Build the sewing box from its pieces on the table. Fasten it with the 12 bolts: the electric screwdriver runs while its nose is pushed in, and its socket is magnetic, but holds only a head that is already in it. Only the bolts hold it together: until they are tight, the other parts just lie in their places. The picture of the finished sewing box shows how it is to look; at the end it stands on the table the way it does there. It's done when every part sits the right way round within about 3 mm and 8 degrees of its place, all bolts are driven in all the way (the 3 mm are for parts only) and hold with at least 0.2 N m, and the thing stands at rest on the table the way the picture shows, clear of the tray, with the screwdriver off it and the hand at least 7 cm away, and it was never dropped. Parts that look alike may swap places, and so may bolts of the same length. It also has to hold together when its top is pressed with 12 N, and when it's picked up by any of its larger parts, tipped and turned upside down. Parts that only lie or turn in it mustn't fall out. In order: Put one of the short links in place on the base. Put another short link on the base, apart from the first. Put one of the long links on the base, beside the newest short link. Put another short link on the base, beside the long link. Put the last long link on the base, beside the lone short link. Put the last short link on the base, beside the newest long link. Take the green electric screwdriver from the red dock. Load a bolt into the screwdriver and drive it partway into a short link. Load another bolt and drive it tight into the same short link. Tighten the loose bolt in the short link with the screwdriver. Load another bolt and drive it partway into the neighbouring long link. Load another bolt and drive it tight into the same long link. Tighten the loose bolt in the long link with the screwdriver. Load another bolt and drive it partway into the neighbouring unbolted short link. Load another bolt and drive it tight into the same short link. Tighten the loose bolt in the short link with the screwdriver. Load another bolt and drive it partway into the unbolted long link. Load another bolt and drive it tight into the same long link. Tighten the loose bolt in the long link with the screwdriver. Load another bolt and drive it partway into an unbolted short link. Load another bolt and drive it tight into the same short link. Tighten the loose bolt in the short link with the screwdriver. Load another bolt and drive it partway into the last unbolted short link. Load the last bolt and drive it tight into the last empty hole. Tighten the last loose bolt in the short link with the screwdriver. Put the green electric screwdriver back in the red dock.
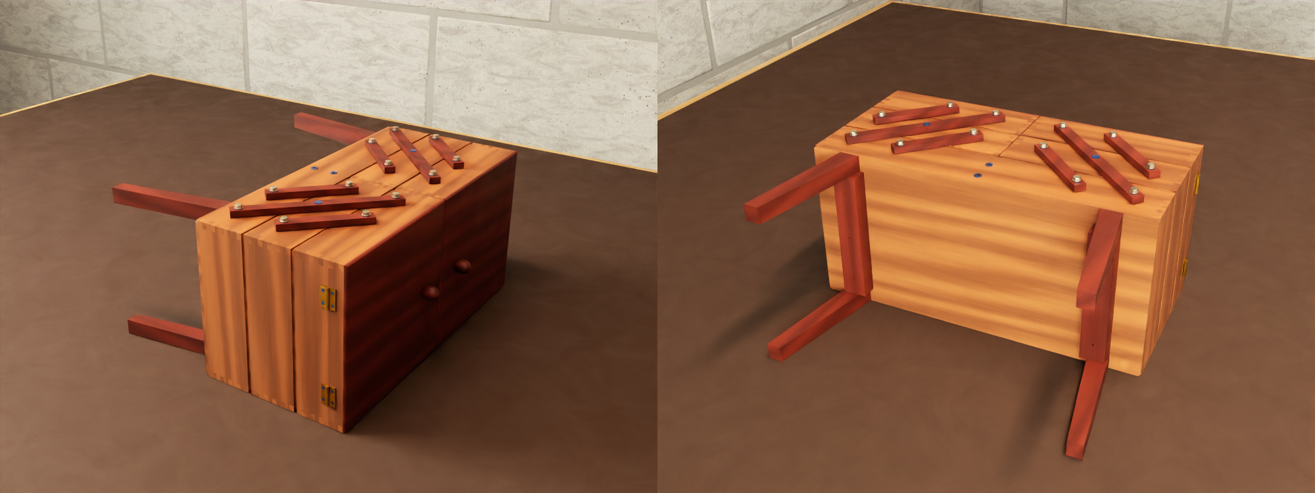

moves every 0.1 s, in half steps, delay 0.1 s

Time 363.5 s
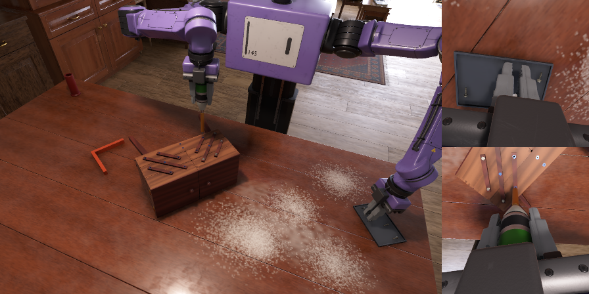C544 R488624423498600500400498510037e430588482 L625694373481598498485499599010e656577424

L502500500498500500500
hold
L500500500
hold
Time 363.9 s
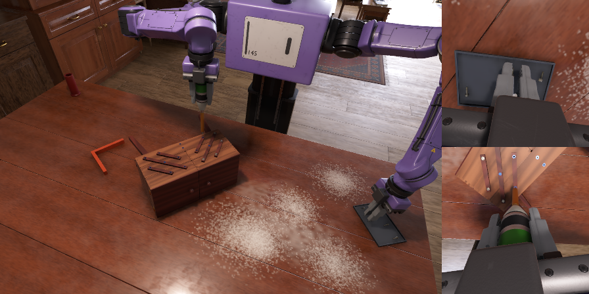C544 R488624423498600500400498510037e430588482 L625694372481598497485500599010e656576424

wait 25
R500500502 L500500500
R501504506 L500504500500498500500
R501510508 L498510498500494500500
R503514509 L498516498500492500500
R501516506 L498518498
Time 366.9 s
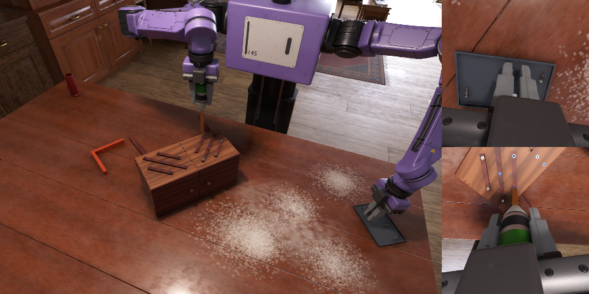C544 R488625424498600500400498510037e430589482 L625695372481598497483500599010e655577423

R501516504e498516500 L500522500500496500500
R500512502 L500520500e497514493
R500508502 L500518500
R500506500 L500516500
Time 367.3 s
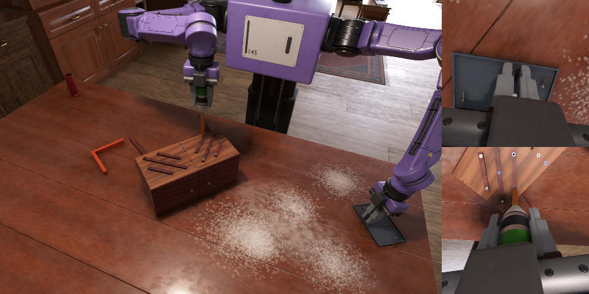C544 R488628424498600500400498510037e430591482 L624699372481598497481500598010e654579421

L502510500
R500500500 L502508500
R500502500
R500504502
